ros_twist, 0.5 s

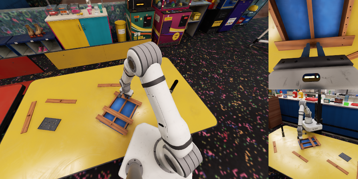R 360 401 51, 0 -1 -100, 8 100 -1, 24. Base. Head 22 55. Camera -9 178 785, 53 22 -82, 38 -92 0

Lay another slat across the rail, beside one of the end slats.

twist: {linear: {x: 0.129, y: -0.041, z: 0.079}, angular: {x: 0.00, y: 0.01, z: 0.02}}
gripper: {position: 0.024}
cmd_vel: {linear: {x: 0.000, y: 0.000}, angular: {z: 0.000}}
head: {pan: 0.00, tilt: 0.00}
